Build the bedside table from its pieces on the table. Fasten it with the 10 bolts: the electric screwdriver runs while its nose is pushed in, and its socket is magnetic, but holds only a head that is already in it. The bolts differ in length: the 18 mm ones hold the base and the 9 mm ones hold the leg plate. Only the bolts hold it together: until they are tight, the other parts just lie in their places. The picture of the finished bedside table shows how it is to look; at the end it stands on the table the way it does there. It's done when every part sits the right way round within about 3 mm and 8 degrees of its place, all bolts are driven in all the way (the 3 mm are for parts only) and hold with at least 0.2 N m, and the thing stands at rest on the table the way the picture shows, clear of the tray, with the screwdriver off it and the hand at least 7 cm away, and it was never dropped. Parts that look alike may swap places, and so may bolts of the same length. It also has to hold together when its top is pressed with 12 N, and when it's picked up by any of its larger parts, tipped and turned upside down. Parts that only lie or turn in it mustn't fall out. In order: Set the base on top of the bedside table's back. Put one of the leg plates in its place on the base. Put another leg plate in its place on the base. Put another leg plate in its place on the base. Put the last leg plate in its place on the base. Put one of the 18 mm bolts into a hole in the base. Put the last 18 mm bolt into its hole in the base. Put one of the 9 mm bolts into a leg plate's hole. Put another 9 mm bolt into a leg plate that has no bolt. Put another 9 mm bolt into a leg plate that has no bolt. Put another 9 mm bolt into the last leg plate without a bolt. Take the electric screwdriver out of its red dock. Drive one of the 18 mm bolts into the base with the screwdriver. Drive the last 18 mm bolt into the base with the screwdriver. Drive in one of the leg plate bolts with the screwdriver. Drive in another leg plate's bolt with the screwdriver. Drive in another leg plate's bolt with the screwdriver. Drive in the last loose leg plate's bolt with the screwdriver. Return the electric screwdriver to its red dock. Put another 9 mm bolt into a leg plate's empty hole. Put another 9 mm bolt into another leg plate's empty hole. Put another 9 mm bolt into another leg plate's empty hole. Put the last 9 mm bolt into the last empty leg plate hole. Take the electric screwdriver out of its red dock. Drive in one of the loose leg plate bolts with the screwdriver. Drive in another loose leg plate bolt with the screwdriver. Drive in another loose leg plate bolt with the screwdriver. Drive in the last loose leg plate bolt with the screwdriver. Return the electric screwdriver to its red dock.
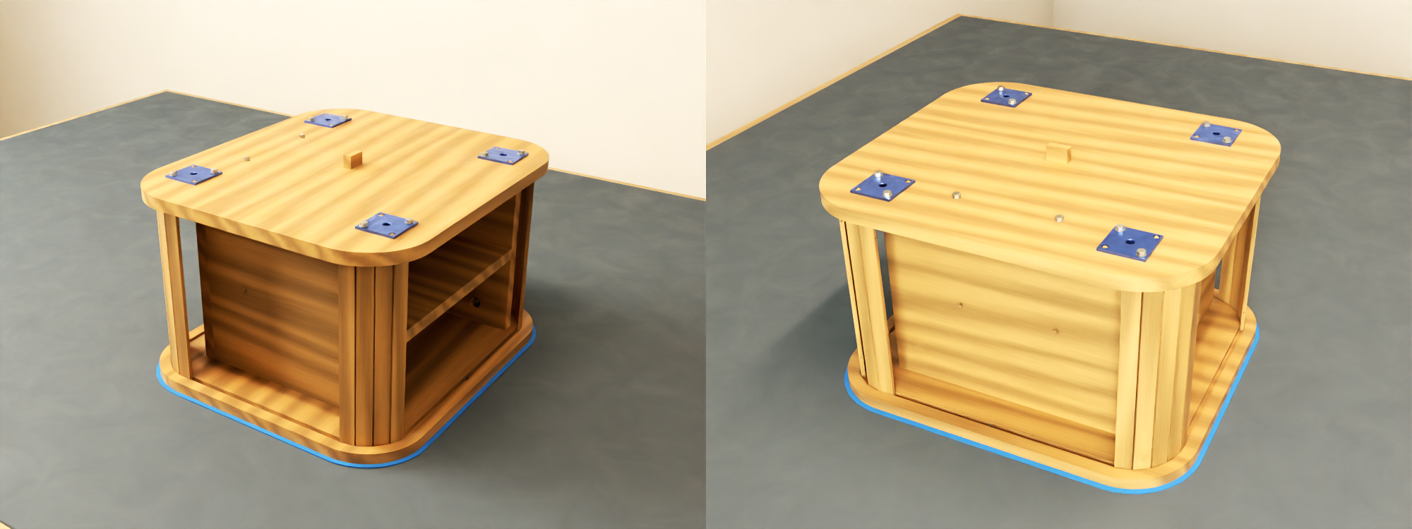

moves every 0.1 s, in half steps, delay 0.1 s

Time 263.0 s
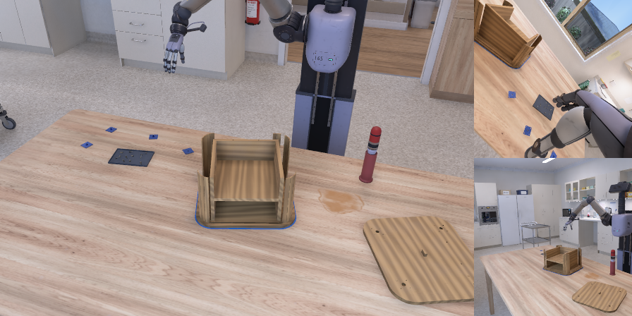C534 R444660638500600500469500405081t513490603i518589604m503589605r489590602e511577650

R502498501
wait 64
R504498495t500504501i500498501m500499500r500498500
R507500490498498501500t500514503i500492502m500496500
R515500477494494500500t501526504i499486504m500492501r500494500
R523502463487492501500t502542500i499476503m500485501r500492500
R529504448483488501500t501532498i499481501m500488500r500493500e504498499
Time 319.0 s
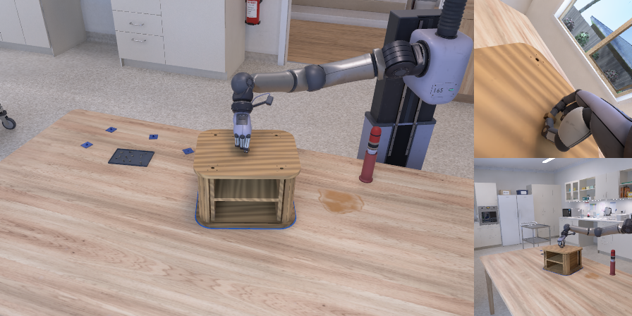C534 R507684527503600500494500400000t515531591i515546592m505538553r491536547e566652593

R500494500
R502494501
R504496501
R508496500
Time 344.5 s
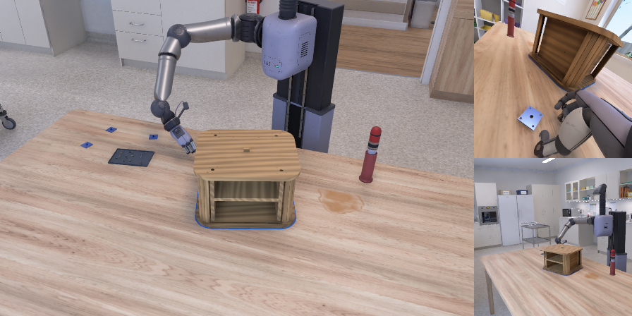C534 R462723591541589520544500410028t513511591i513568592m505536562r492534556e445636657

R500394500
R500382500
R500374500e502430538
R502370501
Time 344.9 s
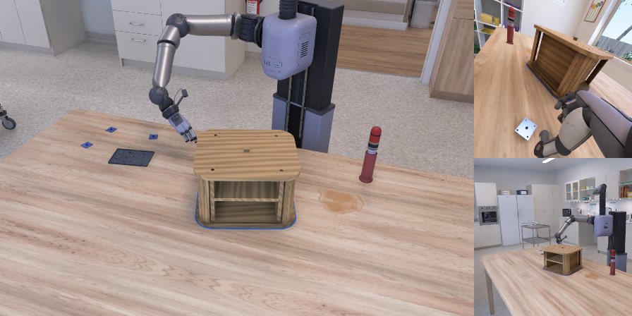C534 R461705591540589520544500410028t513511591i513568592m505536562r492534556e445624662

R502370501
R502370501
R504370501
R504374499
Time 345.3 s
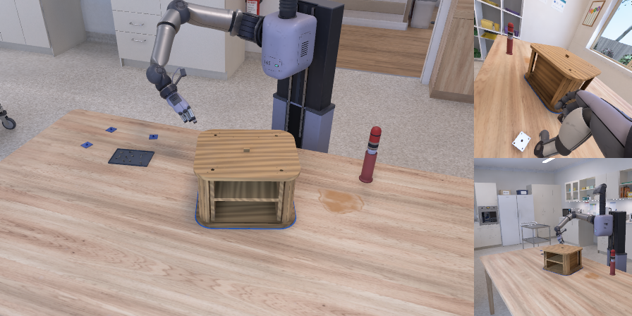C534 R461687591540589520544500410028t513511591i513568592m505536562r492534556e447614667

R504382499
R502402499
R502426499
R502452499
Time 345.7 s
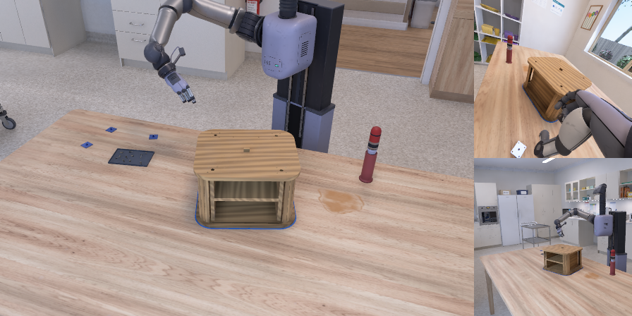C534 R461669591540589520544500410028t513511591i513568592m505536562r492534556e449607671

hold
R502488499
hold
hold
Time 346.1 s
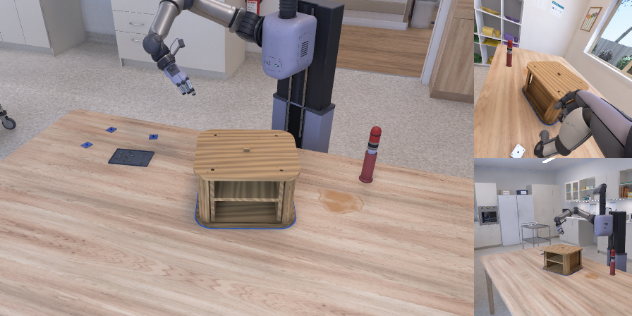C534 R461665591541589520544500410028t513511591i513568592m505536562r492534556e450605671

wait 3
R504498499
R512496495500504494500
R524494490502510486500
R538492484505516476500
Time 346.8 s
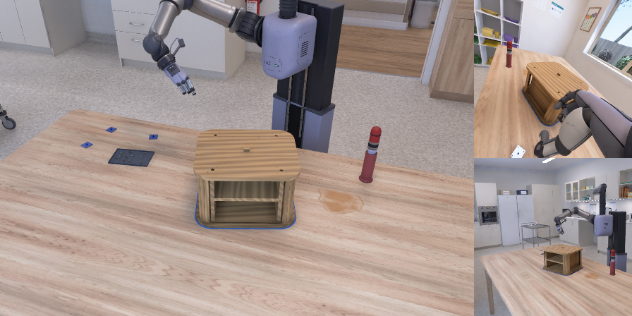C534 R463665590545587519541499409028t513511591i513568592m505536562r492534556e450606671

R552488477507524467500
R565484468510532455500
R573478462516540444500e498508493
R577472455521548433500
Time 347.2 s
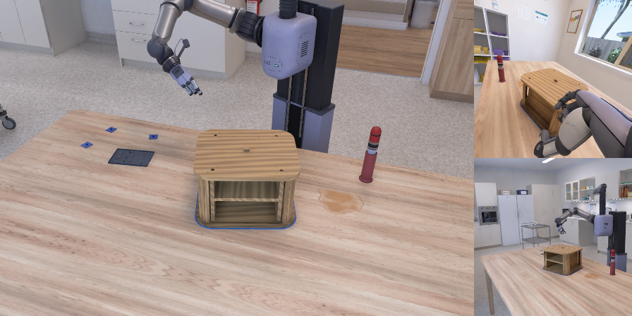C534 R474662586567572515524497403028t513511591i513568592m505536562r492534556e449607670

R577468447527556425500
R572464435536564417500e499508487
R561466424543574412500
R546472411551584413500
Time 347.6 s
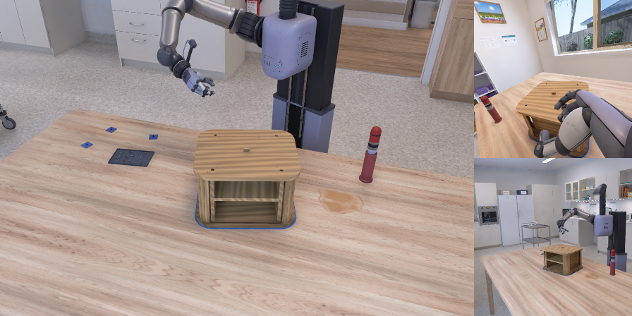C534 R485656576592540500496509401028t513511591i513568592m505536562r492534556e449608668

R524484401556592418500e504496472
R503500399559598431500
R485518404561600446500
R473532420562598463500
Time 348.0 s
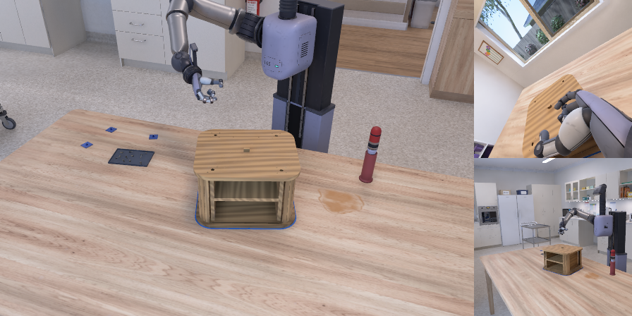C534 R486654557588508454456551426028t513511591i513568592m505536562r492534556e450607663

R463542438562596478500e521470456
R461548460561592490500
R463552485563590497500e527470456
R466554511565586504500e529470456
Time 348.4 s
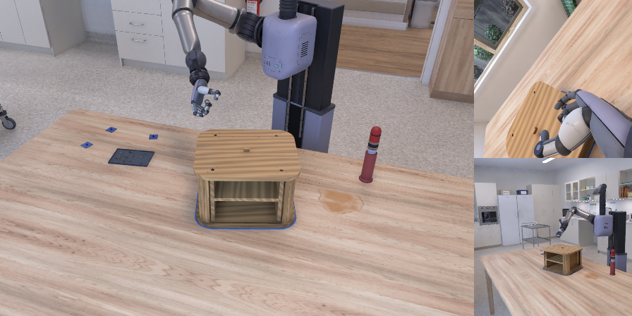C534 R479662550557524422436573475028t513511591i513568592m505536562r492534556e453603656

R471550538567584506500e533468455
R479546561570580511500e535468458
R486538579568574515500e535470458
R494530596567570519500e536472460
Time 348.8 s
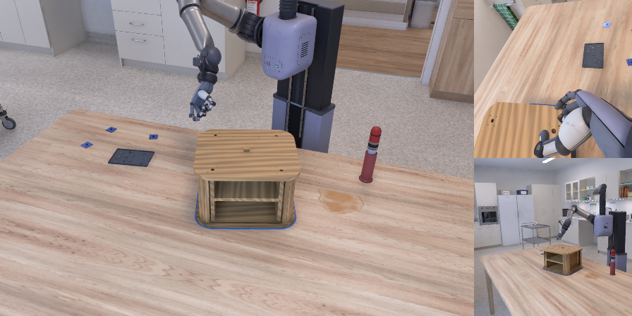C534 R474670557524552418433570525028t513511591i513568592m505536562r492534556e458598650

R500516604566564523500e536474462
R505504609565558527500e535478464
R509490608561550527500
R512480605558544529500e531482469
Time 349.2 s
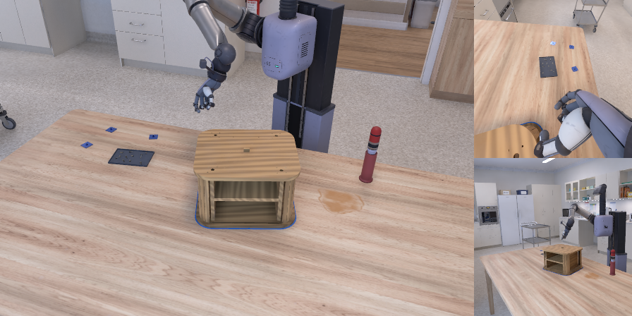C534 R473673575492578439441546566028t513511591i513568592m505536562r492534556e464594644

R514472597552538529500
R515468587548532528500e525488476
R514466575541526524500
R514468562535520522500e517494482
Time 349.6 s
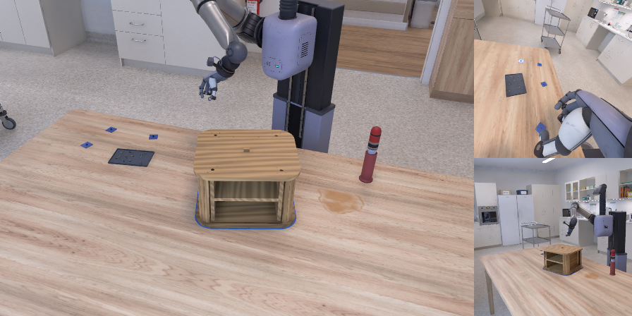C534 R474669590470589465450517585028t513511591i513568592m505536562r492534556e468592641

R512470547528514518500
R509478534521510514500
R507484521514506508500
hold
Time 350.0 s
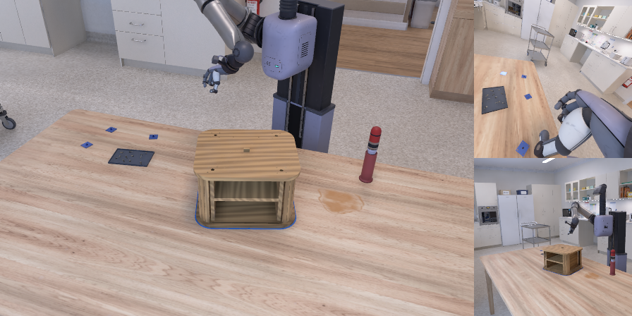C534 R475665597461589479455502590028t513511591i513568592m505536562r492534556e470591639

hold
hold
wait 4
R502502501
R502510501
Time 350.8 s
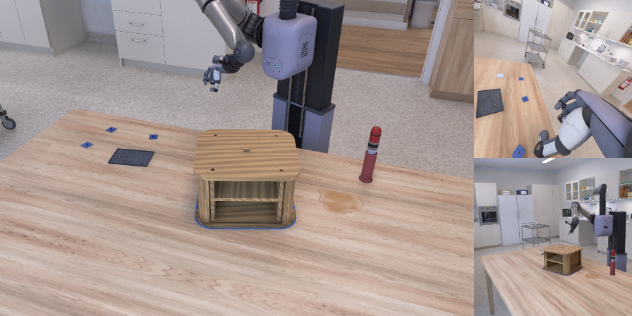C534 R475665598460589480456500590028t513511591i513568592m505536562r492534556e470591639

R502526501e508500488
R502548501e515504475
R502572501
R504594499
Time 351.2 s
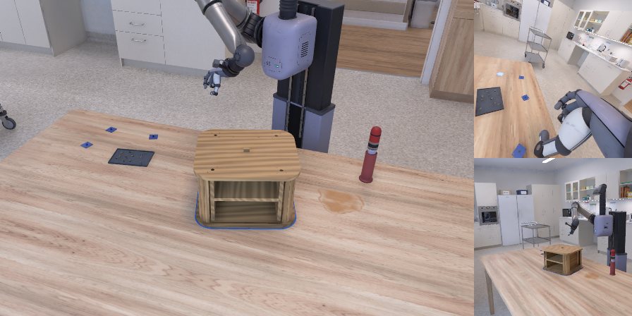C534 R475671598460589480456500590028t513511591i513568592m505536562r492534556e472591636

R504612499500502500500
R502622499
R502628501
R502626501
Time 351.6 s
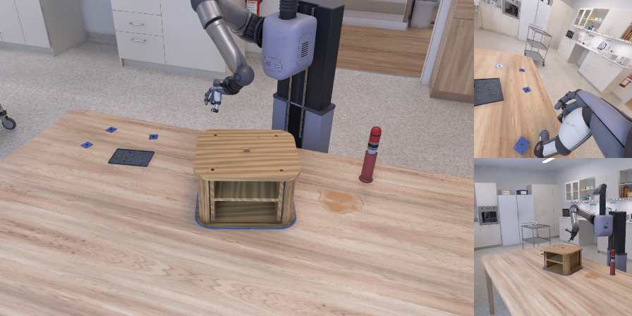C534 R475690598459589481457500590028t513511591i513568592m505536562r492534556e472601626

R502626501
R502624501
R500624500
R502616501
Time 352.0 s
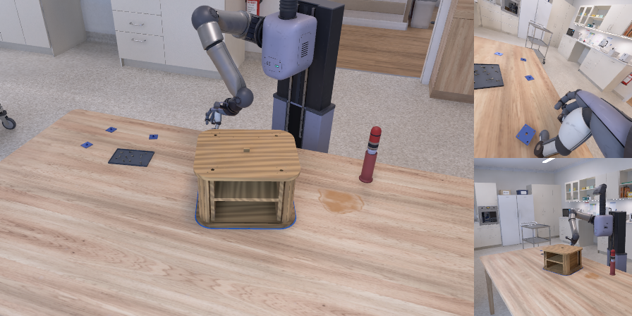C534 R475710598459589481457500590028t513511591i513568592m505536562r492534556e473615618

R501604502e503588476
R503578503498500501500
R503554503
R502530501
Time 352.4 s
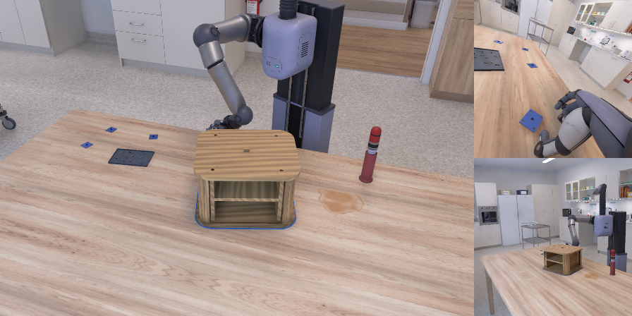C534 R475724598459589481457500590028t513511591i513568592m505536562r492534556e474627615

hold
hold
hold
hold
hold
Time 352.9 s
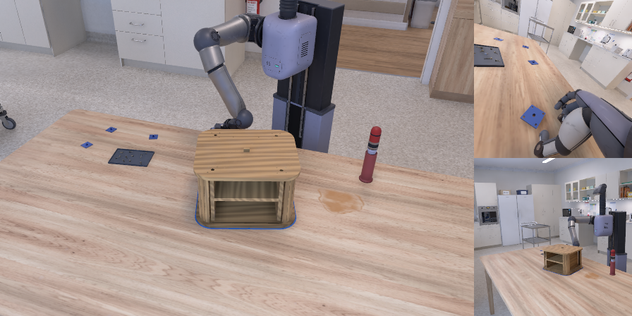C534 R475726598459589480457500590028t513511591i513568592m505536562r492534556e475628615

hold
hold
R502498501
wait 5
R500500500
R492504498
R481510495i500499500
R467516491
R462520487501500498500t500501500
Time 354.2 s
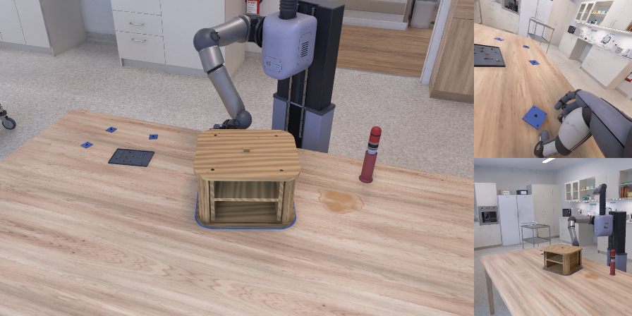C534 R473727597459589480457500590028t513511591i513567592m505536562r492534556e474629615

R466520488
R473518492
R485516496
R494514498
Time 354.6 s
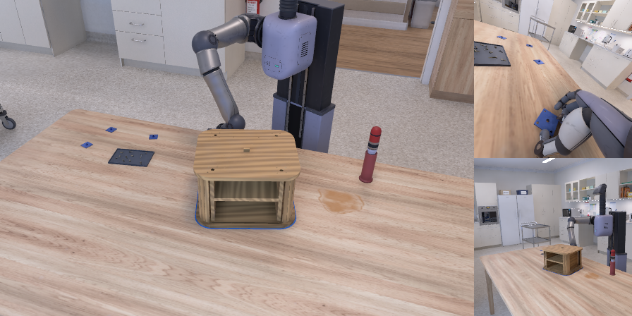C534 R468731595460589481457500590027t513512591i513567592m505536562r492534556e473631616

R498512499
R500510500
hold
R502506501
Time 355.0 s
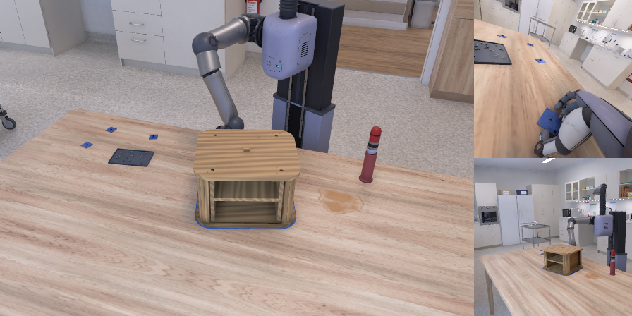C534 R468731595460589480457500590027t513512591i513567591m505536562r492534556e473633616

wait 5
R500502500t499500500
R501496498
R501494498t500501500i500499500
Rt500504499i500496499m500500499r500500499
R502494501t501506499i501494499m500500497r500500497
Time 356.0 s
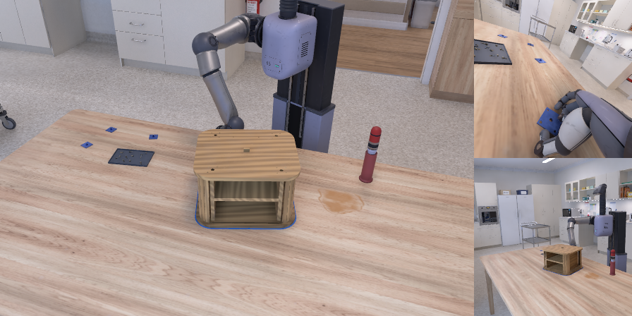C534 R467731595460589480457500590026t513512591i513566591m505536562r492534556e473632616

Rt501506499i501494499
Rt500505499m500500497
Rt500504500i500497500m500500497r500500498
Rr500500498
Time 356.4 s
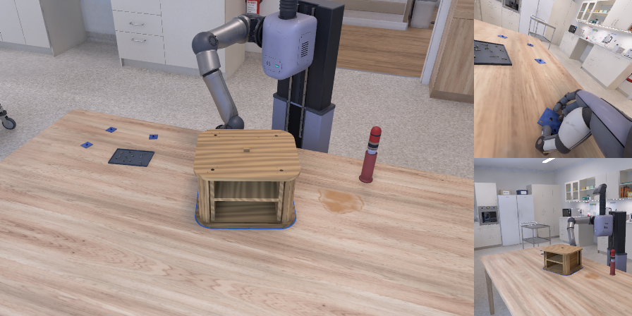C534 R468731595460589480457500590018t514518590i514561590m505536559r492534553e473632616

Ri500497499m500500497r500500498
Rt501505499i501495499r500500498
Ri501494499m500500497r500500498
Rr500501498
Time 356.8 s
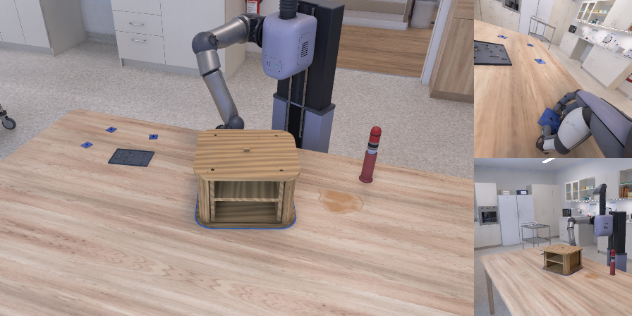C534 R468731595460589480457500590017t514519590i514561591m505536555r492534550e473632616

Rt500506498m500501498r500501498
R502498501
Rm500501499r500501499
R502496501i501494498r500501499
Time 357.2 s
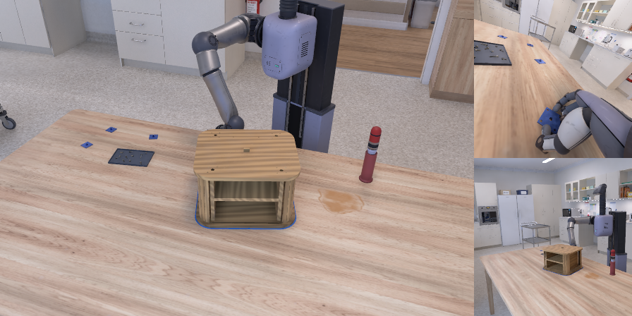C534 R468731595460589480457500590018t514519590i514561592m505537553r492535548e473632616

R502492501t500505499
R502488501r500501499
R502484499
R502482499
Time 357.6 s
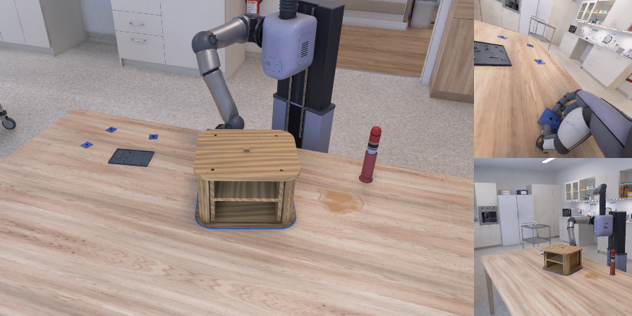C534 R468730595460589480457500590018t514519591i514561592m505538553r491536547e472631616

R501482498
R501484498
hold
hold
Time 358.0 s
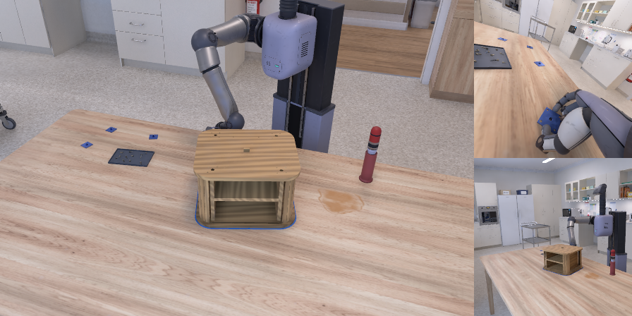C534 R468727595460589480457500590018t514519591i514561592m505538553r491536547e472629616

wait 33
R502498501
R502492501
R502482501
R503466497502492501500
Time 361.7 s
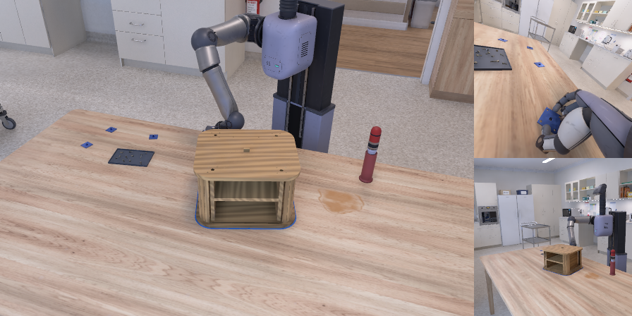C534 R468726595460589480457500590018t514519591i514561592m505538553r491536547e472628616

R502450492502482501500
R502430486500466500500t499505498
R503414480500454500500
R505402476500444500500
